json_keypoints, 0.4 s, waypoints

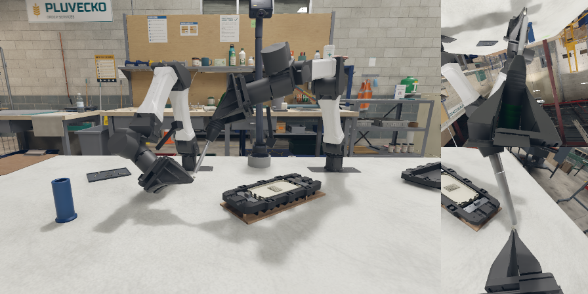R 452 -237 101, 49 73 -47, 85 -29 43, 2. L 407 -164 243, -13 -95 -29, 86 -25 44, 35. Camera 1019 -143 312, -97 -3 -22, -3 100 0
{"right": {"points": [393.2, -325.4, 157.5, 442.6, -234.1, 96.3, 461.2, -240.4, 105.8]}, "left": {"points": [422.7, -50.5, 277.7, 430.6, -171.4, 255.6, 382.8, -157.4, 231.3]}}

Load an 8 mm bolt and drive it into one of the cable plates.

{"right": {"points": [394.5, -325.1, 162.2, 445.0, -234.2, 101.6, 462.0, -240.0, 110.3]}, "left": {"points": [422.6, -50.5, 277.9, 426.1, -170.1, 253.5, 387.0, -158.6, 233.6]}}
